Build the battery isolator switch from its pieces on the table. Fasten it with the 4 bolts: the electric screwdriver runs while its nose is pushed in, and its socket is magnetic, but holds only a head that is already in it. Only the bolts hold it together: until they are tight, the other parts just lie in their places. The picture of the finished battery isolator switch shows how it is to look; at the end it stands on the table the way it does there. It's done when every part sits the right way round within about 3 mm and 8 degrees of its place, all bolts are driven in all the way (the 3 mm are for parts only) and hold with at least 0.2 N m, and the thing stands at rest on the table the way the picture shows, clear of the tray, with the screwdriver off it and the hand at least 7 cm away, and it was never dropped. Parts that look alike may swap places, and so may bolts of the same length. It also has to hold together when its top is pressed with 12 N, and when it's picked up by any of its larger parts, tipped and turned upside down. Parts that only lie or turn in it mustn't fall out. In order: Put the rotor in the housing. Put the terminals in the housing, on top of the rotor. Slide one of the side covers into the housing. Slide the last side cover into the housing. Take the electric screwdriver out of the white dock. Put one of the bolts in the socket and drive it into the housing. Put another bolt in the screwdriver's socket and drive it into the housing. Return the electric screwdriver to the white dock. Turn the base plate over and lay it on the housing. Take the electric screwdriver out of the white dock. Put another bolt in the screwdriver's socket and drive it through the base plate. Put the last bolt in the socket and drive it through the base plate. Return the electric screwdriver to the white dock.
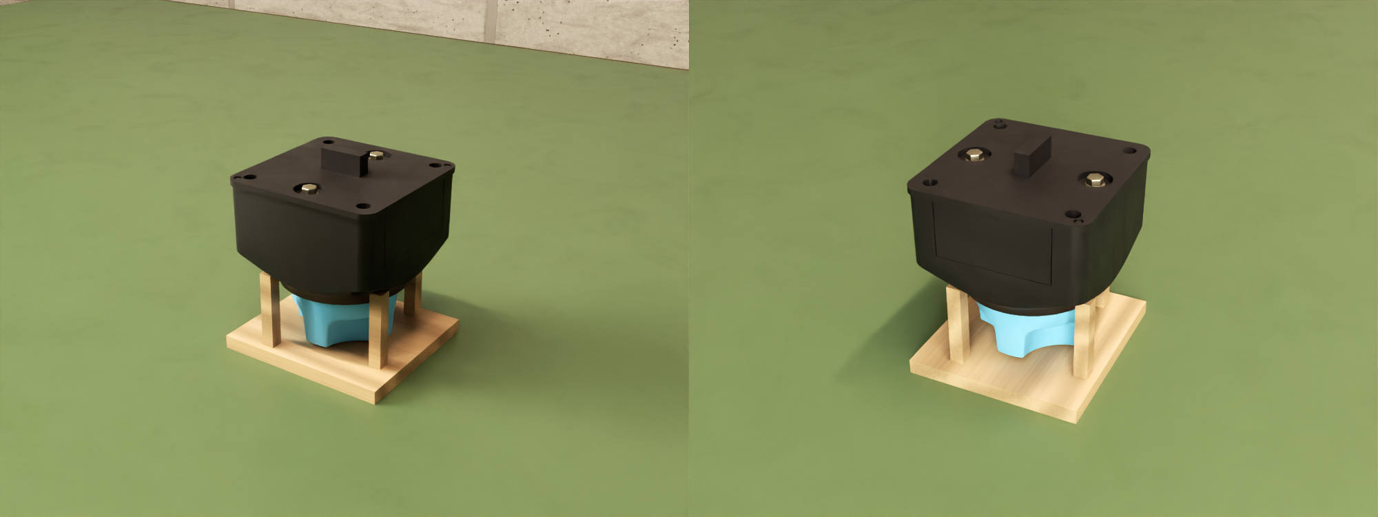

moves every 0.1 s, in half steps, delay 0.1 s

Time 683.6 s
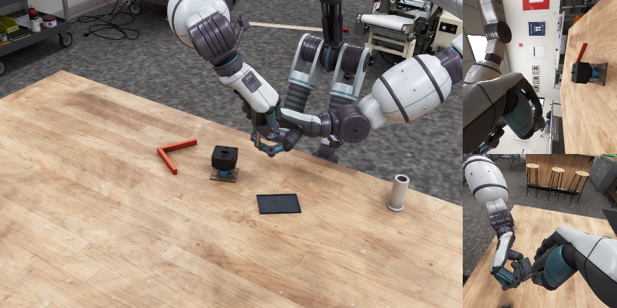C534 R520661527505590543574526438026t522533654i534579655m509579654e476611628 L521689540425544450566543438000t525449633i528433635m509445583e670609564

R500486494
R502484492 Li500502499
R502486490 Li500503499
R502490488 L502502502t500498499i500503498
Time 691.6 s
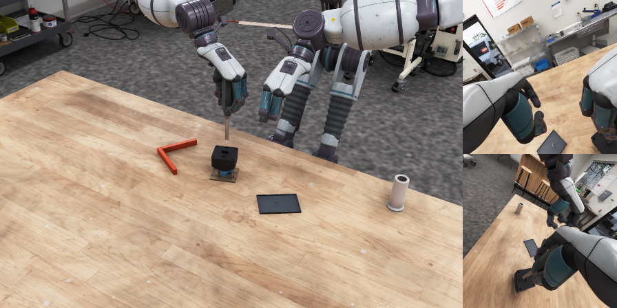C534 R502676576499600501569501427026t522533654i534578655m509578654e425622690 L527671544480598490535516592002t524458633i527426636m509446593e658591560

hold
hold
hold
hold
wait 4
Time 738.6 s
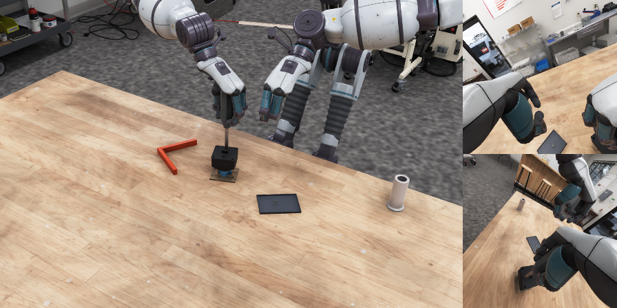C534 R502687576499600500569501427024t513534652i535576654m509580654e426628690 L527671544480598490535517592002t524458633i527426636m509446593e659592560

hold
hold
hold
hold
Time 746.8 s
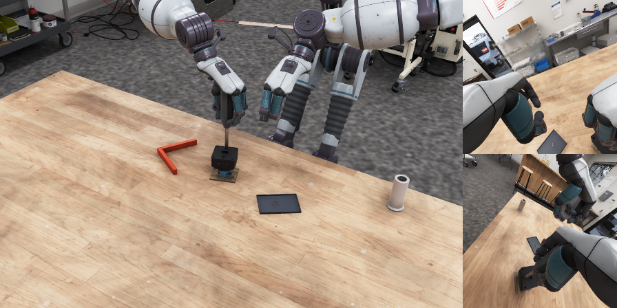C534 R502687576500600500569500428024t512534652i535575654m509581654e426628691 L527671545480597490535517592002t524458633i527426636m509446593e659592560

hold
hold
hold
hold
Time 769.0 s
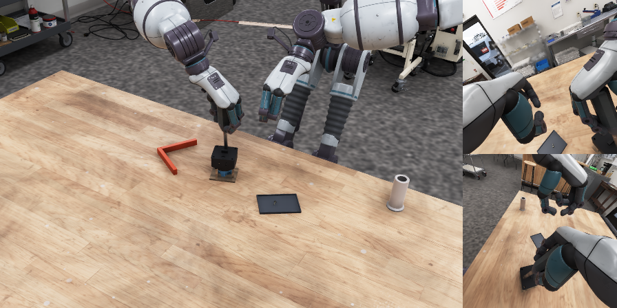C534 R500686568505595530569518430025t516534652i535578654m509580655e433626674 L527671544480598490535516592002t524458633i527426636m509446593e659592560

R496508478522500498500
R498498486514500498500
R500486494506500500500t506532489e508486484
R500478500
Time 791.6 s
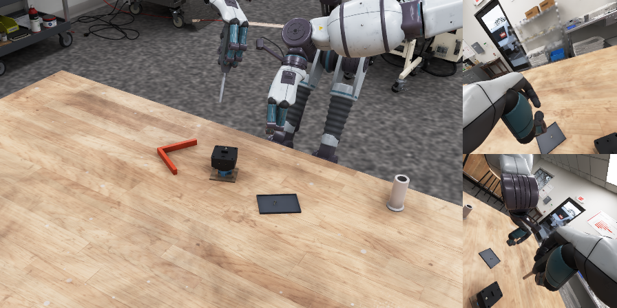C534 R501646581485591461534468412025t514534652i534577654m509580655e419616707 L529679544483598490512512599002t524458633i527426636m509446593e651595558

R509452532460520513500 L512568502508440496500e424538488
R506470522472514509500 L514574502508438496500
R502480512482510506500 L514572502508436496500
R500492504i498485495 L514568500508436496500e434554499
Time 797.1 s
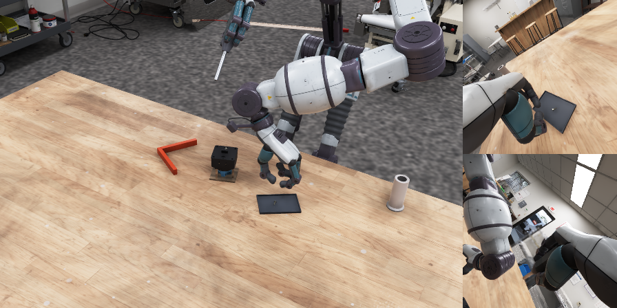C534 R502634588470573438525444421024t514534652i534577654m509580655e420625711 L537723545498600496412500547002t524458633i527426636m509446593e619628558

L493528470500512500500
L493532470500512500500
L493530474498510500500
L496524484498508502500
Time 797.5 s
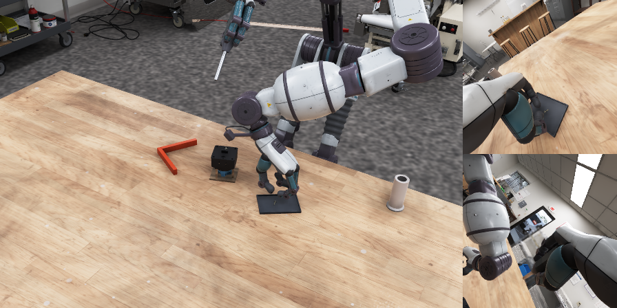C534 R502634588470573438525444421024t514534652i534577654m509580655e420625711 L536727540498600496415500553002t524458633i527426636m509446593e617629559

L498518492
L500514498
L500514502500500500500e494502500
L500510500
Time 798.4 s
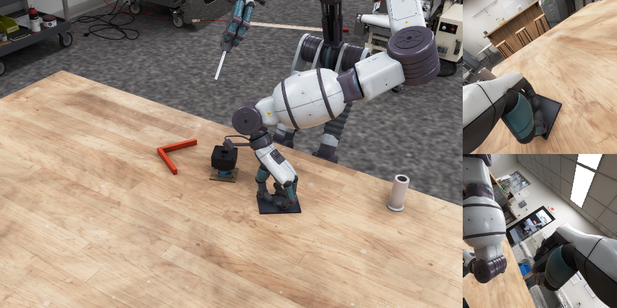C534 R503634588470573438525444421024t514534652i534577654m509580655e420625711 L535734537497600496417500556002t524458633i527426635m509446593e616631559

hold
Lt499500500
L500504500
Lt500497499i500502499m500500499
L502506500t501495499i501504499m500500496
Lt501495498
Lm500500496
Lt500498500i500502500m500500496
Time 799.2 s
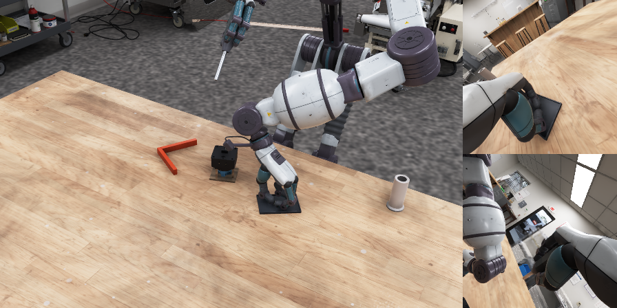C534 R502634588470573438525444421024t514534652i534577654m509580655e420625711 L536734537497600496417500556000t525453632i528430633m509446589e616632559

Rt505531490 Lt500498500m500500496
Li500502500m500500496
L500500500t500498499i500502500m500500496
Lt500498500m500500496
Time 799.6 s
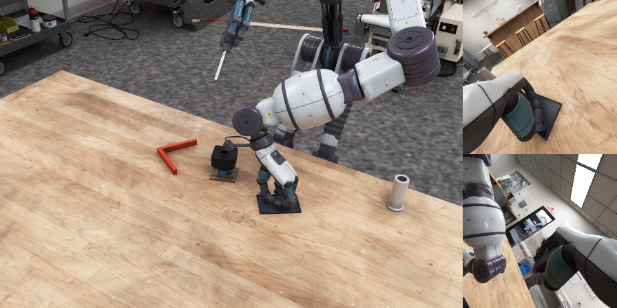C534 R502634588470573438525444421024t513534652i534577654m509580655e420625711 L536734537497600496417500556000t525451631i528432633m509446584e616632559

Lm500500496
Lt500498500i500501500m500499497
Rt506531490 Lt500500501i500500501
Lm500499501
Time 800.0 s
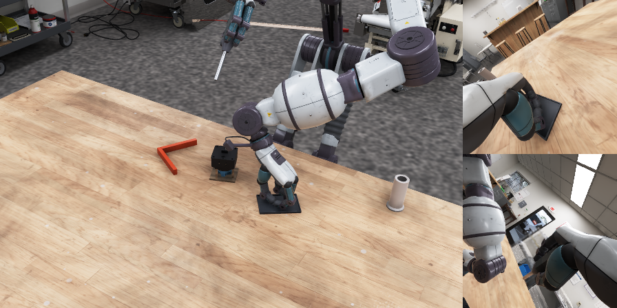C534 R502634588470573438525444421024t513534652i534577654m509580655e420625711 L536734537497600496417500556000t525450631i528432633m509445580e616632559

Li500501500m500500502
Lt500499499m500500503
Li500502500
Li500501500
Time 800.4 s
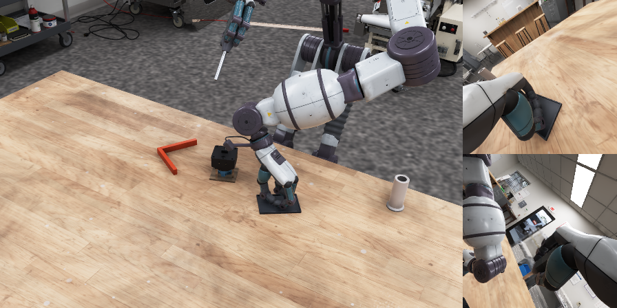C534 R502634588470573438525444421024t513534652i534577654m509580655e420625711 L536734537497600496417500556000t525450632i528433634m509445582e616632559

Lt500499500
Lt500498500i500501500
Li500502499m500500499
Li500502500m500500498
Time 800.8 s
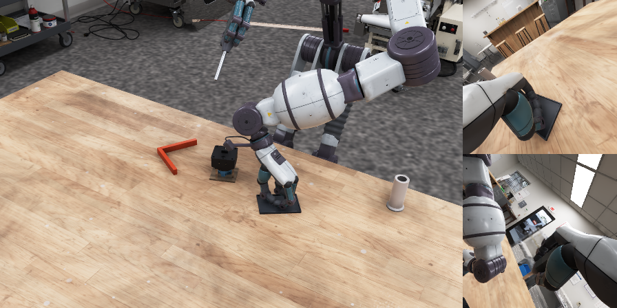C534 R502634588470573438525444421024t513534652i534577654m509580655e420625711 L536734537497600496417500556000t525450632i528433634m509445582e616632559

Lm500500499
L500498500m500500501
L500496502
L500488500t500498499
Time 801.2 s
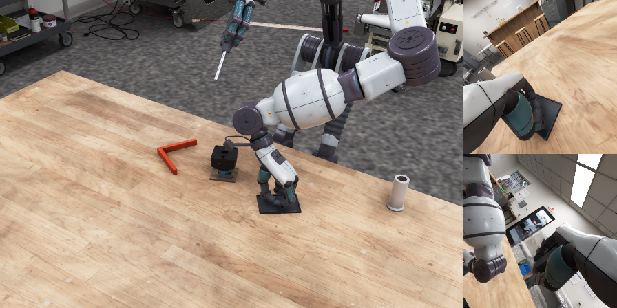C534 R502634588470573438525444421024t513534652i534577654m509580655e420625711 L536734537497600496417500556000t524450632i528433634m509445581e616632559

L500478500
L500472500
L502470502
L502476502
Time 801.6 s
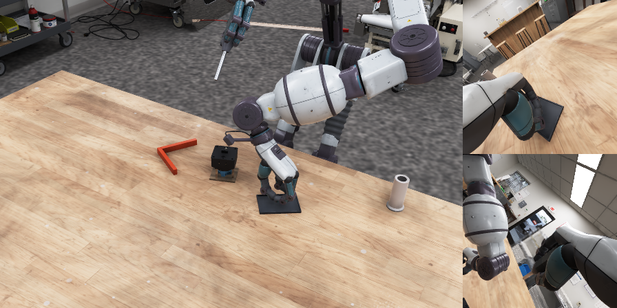C534 R502634588470573438525444421024t513534652i534577654m509580655e420625711 L536729537497600496417500556000t524450632i528434634m509445582e617630559

L500482500m500501501
hold
hold
L500500500
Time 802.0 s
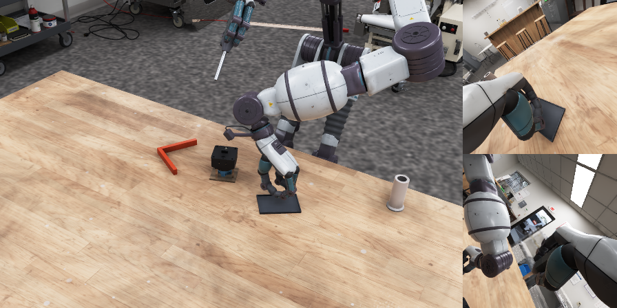C534 R502635588470573438525444421024t513534652i534577654m509580655e420625711 L536726537497600496417500556000t524450632i528434634m509446583e618628558

L500498500
hold
Rt507531490
hold
hold
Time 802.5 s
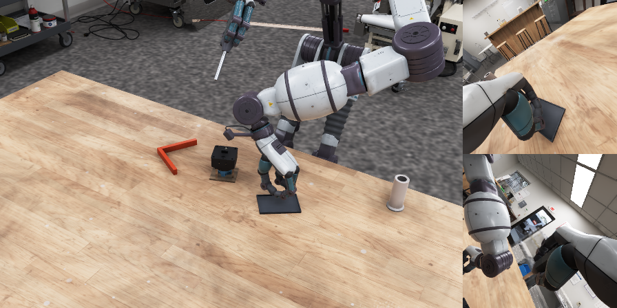C534 R502634588470573438525444421024t513534652i534577654m509580655e420625711 L536726537497600496417500556000t524450632i528434634m509446583e618628558

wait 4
Rt506531490
Ri498486495
hold
hold
Ri497487495
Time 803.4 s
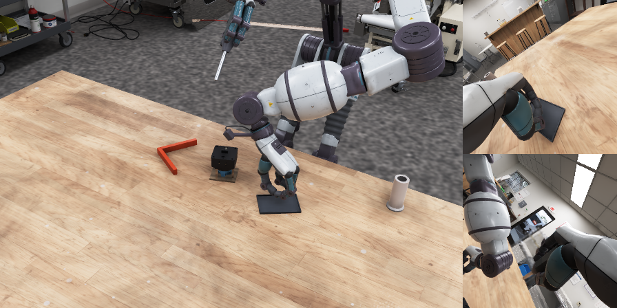C534 R502634588470573438525444421024t514534652i535576654m509580655e420625711 L536726537497600496417500556000t524450632i528434634m509446583e618628558

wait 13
Rt507531490
hold
Lt501498499
hold
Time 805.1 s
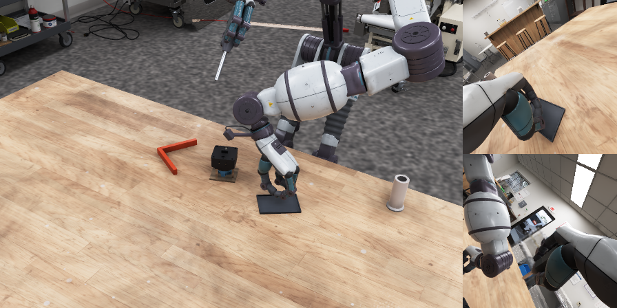C534 R502634588470573438525444421024t514534652i536577654m509580655e420625711 L536726537497600496417500556000t524450632i528434634m509446583e618628558

Rt506531490
hold
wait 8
L500496500
L500490500
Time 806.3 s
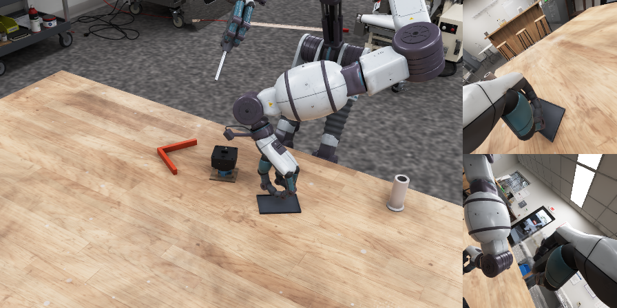C534 R502634588470573438525444421024t514534652i536577654m509580655e420625711 L536726537497600496417500556000t525450633i528434634m509446583e618628558

L502476498506494502500e508482496
L504462498516490506500
L504448498526482509500
L506442498534478511500
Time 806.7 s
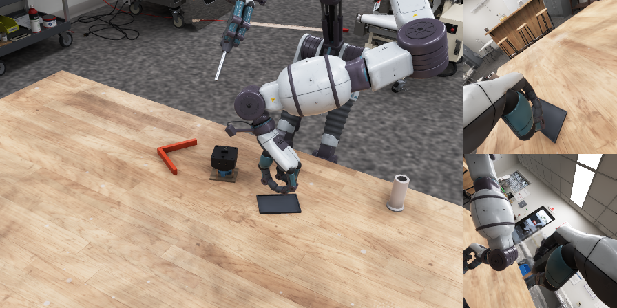C534 R502634588470573438525444421024t514534652i536577654m509580655e420625711 L536720537495600502415494552000t525450633i528434634m509446583e620625557

R510500496 L510436496542472515500
R520504490 L512432494548468517500e542486497
R534508479 L514430494552466519500i500502499
R547512469 L514430496552466519500t500497499m500499499
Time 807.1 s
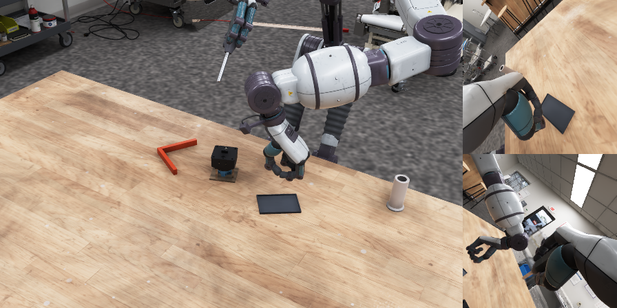C534 R505635586470573438525444421024t514534652i536577654m509580655e420626708 L537707538481594529408472528000t525450633i528434634m509446583e628623557

R563518459e530524411 L516432496552464519500i500503498m500499498e536490501
R575522452 L516434498554464519500m500499497e532478499
R585520448 L514434498552466519500i501504498
R589524448e558534391 L512438500550468517500m500500498e528494501
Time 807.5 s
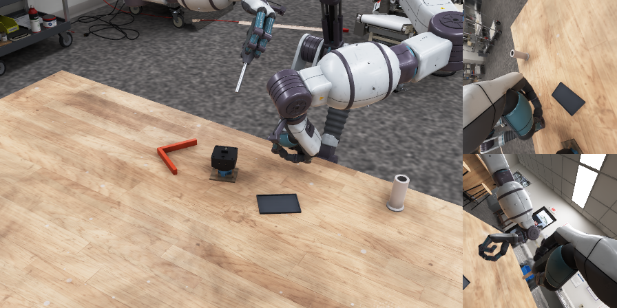C534 R518639578470573438525444421024t514534652i536577654m509580655e426631691 L539692538459575552410456492000t525449633i528434634m509445581e636620557

R581520452 L510444500546472517500e526490501
R567518461 L510448498540474515500t501497498m500500499
R547514473e537516449 L508464500530480511500
R530504483 L504472500522488508500t500498499i500502499
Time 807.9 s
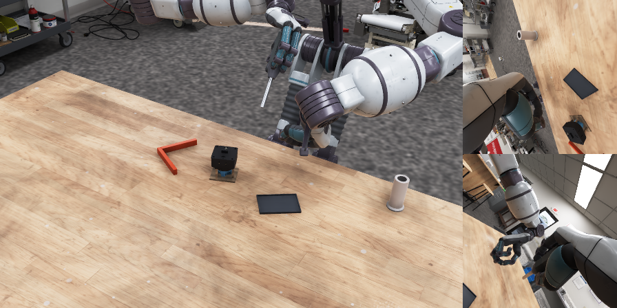C534 R534644568470573439525444421024t514534652i536577654m509580655e438638671 L540680538440552561420454461000t525450633i528434634m509445579e642619557

R516498494 L500484502512494506500m500500502
Lm500500503
L500500500
hold
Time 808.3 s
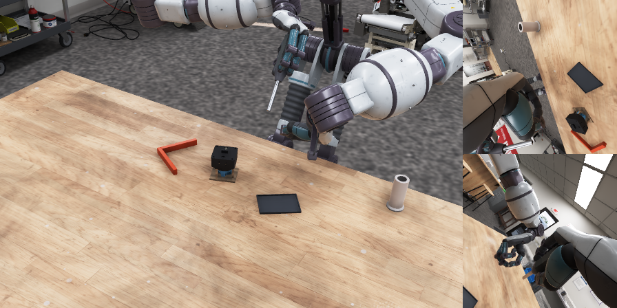C534 R537645566470573438525444421024t514534652i536577654m509580655e441639667 L540677538436546562423455455000t524450633i528434634m509445581e643620558

Lm500501501
hold
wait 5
Lt501497499
hold
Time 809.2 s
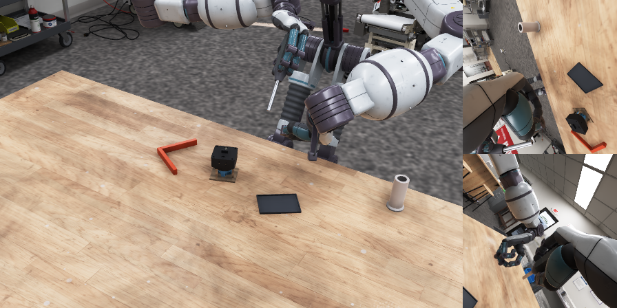C534 R536645566470573438525444421024t514534652i536577654m509580655e441639667 L540677538436546562423455455000t524450633i528434634m509446583e643620558

hold
hold
Lt501498499
hold
hold
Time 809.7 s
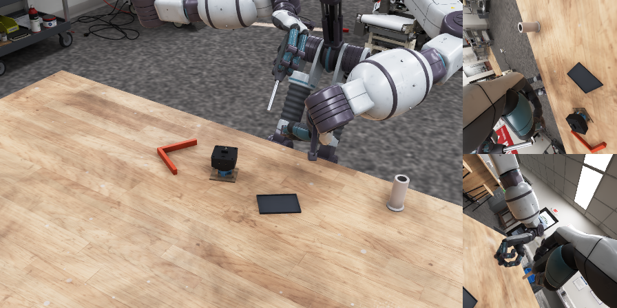C534 R536645566470573438525444421024t514534652i536577654m509580655e441639667 L540677538436546562423455455000t525450633i528434634m509446583e643620558

hold
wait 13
Ri496487495
hold
hold
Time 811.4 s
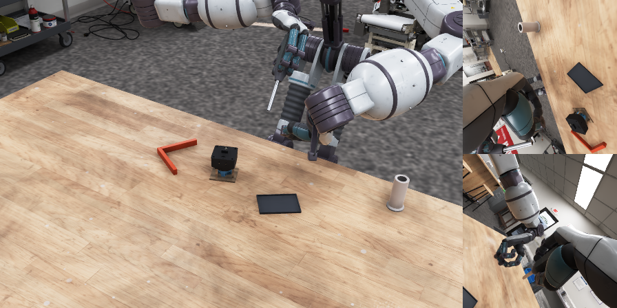C534 R536645566470573438525444421024t514534652i535577654m509580655e441639667 L540677538436546562423455455000t525450633i528434634m509446583e643620558

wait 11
Rt505531490
hold
hold
hold
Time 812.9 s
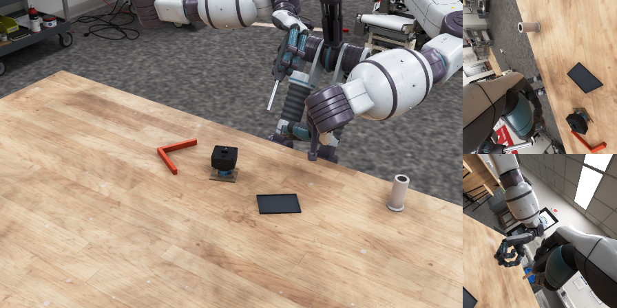C534 R536645566470573438525444421025t514534652i535577654m509580655e441639667 L540677538436546562423455455000t525450633i528434634m509446583e643620558

hold
hold
Ri497486496
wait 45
Ri497486495
hold
hold
hold
R506498498500496502500
R516500496502492506500
R532500489506486512500e505474476
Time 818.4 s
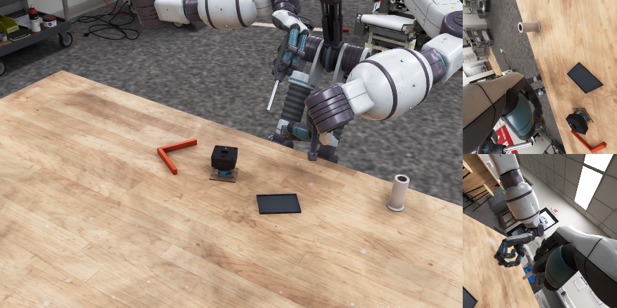C534 R537645566470573438526444422024t514534652i535577654m509580655e441639667 L540677538436546562423455455000t525450633i528434634m509446583e643620558

R546502485508478518500
R556504483510474522500
R556508483512472522500e515454460
R546508483510476518500
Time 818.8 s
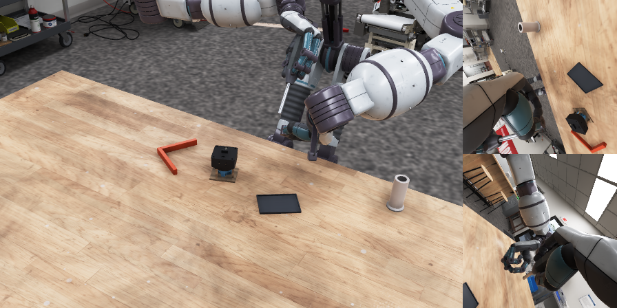C534 R545646563470572438543452424024t514534652i535577654m509580655e443633661 L540677538436546562423455455000t525450633i528434634m509446583e643620558

R530508483506482514500
R514512484504488508500
R502512484
R496510488502498500500
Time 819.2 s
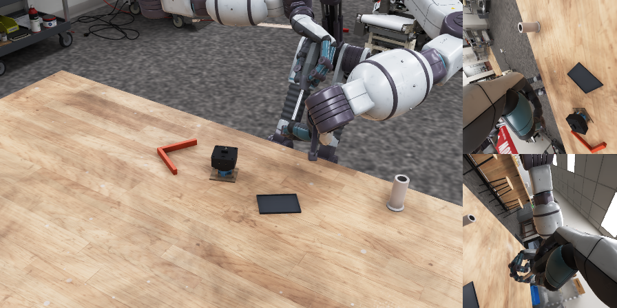C534 R552648559470572437558462428024t514534652i535577654m509580655e446627655 L541677538436546562423455455000t525450633i528434634m509446583e643620558

R498506492
hold
R500500500
hold
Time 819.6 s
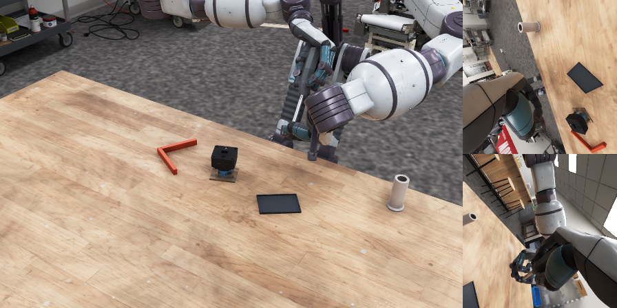C534 R552650557471573438559462428024t514534652i535577654m509580655e446628655 L540677538436546562423455455000t525450633i528434634m509446583e643620558

hold
hold
hold
hold
hold
hold
hold
hold
hold
hold
hold
hold
hold
hold
hold
hold
hold
hold
Rt506531490
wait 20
R500502502e500498500
R500506502
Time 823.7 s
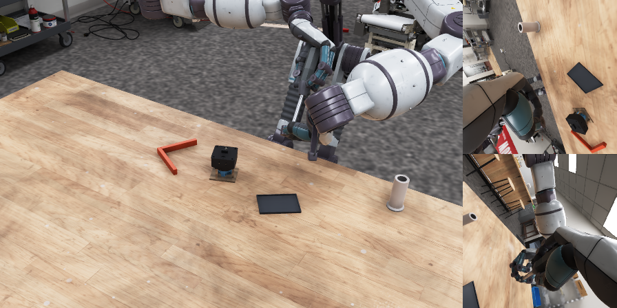C534 R552650557471572438559462428024t514534652i535577654m509580655e446628655 L540677538436546562423455455000t525450633i528434634m509446583e643620558

R498512500498502498500
R498514500
R498512498500502498500
R498506498 L500498500
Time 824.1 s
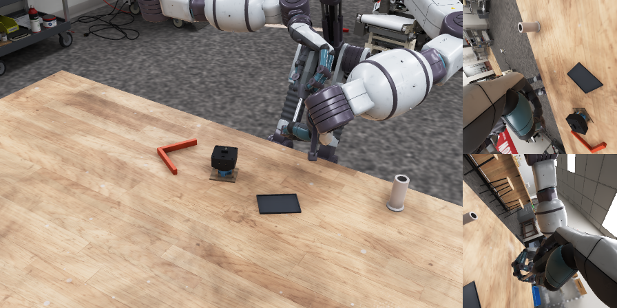C534 R551653557471572437558461428024t514534652i535577654m509580655e446630656 L540677538436546562423455455000t525450633i528434634m509446583e643620558

R498502498
R500500498
R500500498
hold
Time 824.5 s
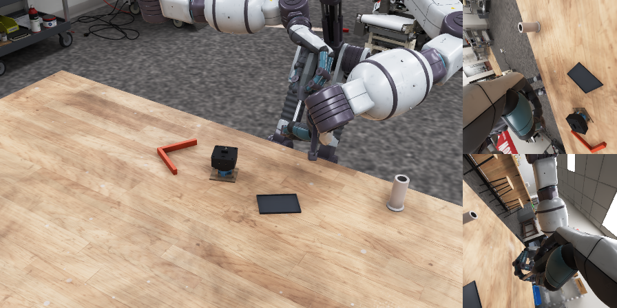C534 R551654557471572438557461428024t514534652i535577654m509580655e446631656 L540677538436546562423455455000t525450633i528434634m509446583e643620558

R500498500
Re500492498
R502498500
R502500502
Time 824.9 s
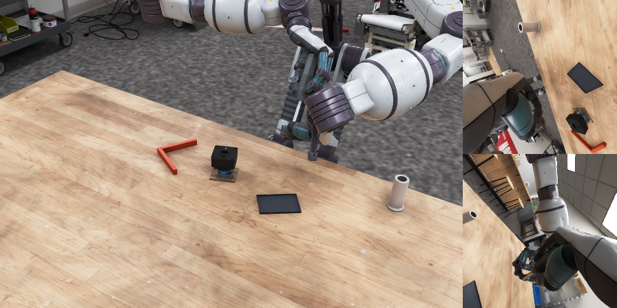C534 R551654556471572438557461428024t514534652i535577654m509580655e446631656 L540677538436546562423455455000t525450633i528434634m509446583e643620558

hold
R500498502
R498498502
hold
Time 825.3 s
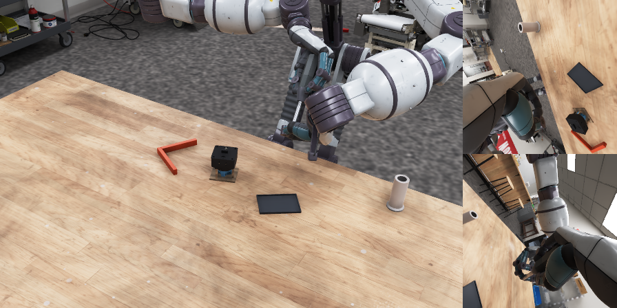C534 R551654557471572438557461428024t514534652i535577654m509580655e446631656 L540677538436546562423455455000t525450633i528434635m509446583e643620558

R498498500
R498496500
R498496500502494504500
R500498500504490510500
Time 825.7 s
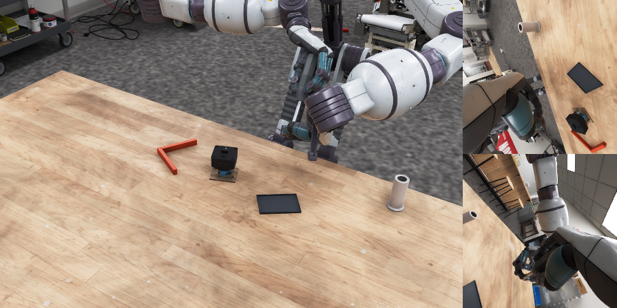C534 R551654557471572438557461428024t514534652i535577654m509580655e446631657 L540677538436546562423455455000t525450633i528434635m509446583e643620558

R502498500506488512500 Lt500497499
R502498500504490508500
R502498500500500498500
R500500500496512490500
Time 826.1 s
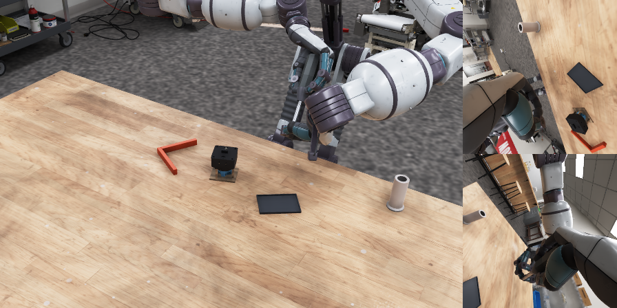C534 R551654556471572437565467431024t514534652i535577654m509580655e445626656 L540677538436546562423455455000t525449633i528434635m509446583e643620558

R500500500494518484500e514538498
R500498500492520484500
R500498500492516486500
R500500500494512492500
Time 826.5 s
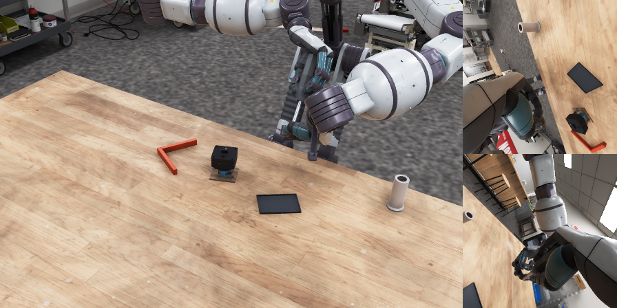C534 R551654556471573438554459426024t514534652i535577654m509580655e447632656 L540677538436546562423455455000t525449633i528434635m509446583e643620558

R498498500500500502500
R500498500504490510500
R498498500504488510500
R500500500504490508500
